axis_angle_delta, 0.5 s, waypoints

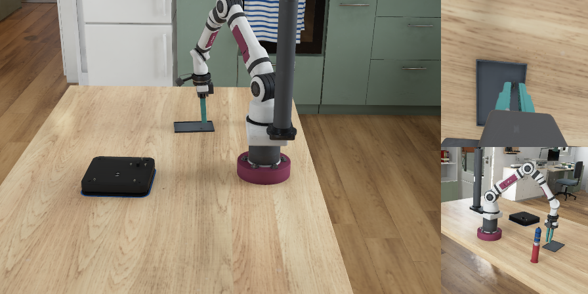R 200 -355 45, -6 -1 -100, -11 99 0, 11. Camera 144 1802 893, 0 -91 -41, -100 0 1

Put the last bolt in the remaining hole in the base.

position: 1.6 0.2 -2.8; rotation: -0.04 0.41 -0.91 1.0; gripper: 1.3
